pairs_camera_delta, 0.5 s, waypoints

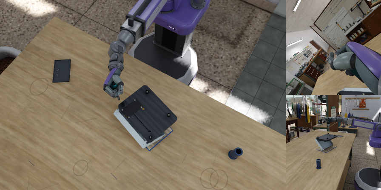R -81 10 1004, 60 75 -27, -80 54 -27, 0, tips 35 64 102, 18 32 74, 6 29 74, -8 26 68, -19 27 69. Base. Camera 1300, -2 -39 -92

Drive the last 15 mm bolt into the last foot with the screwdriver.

position x=+18 y=+6 z=-3 rotation rx=-1.6 ry=-0.5 rz=-0.9 thumb thumb_x=-1 thumb_y=+1 thumb_z=+0 index index_x=+0 index_y=-1 index_z=-1 middle middle_x=+0 middle_y=+0 middle_z=+0 ring ring_x=-1 ring_y=+0 ring_z=-3 little little_x=+1 little_y=+0 little_z=-16 | base forward=+0 left=+0 turn_left=+0.0
